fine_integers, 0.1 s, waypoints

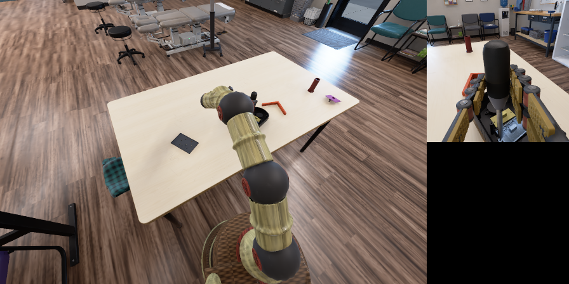R 772 -148 175, 10 -98 -18, -99 -10 1, 36. Base. Camera 53 183 793, 58 -8 -81, -13 -99 0
77183,-14845,17465,14273,-12809,11757,3563,0,0,0

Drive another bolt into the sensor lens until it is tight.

77205,-14873,17587,14288,-12835,11712,0,-27,51,3
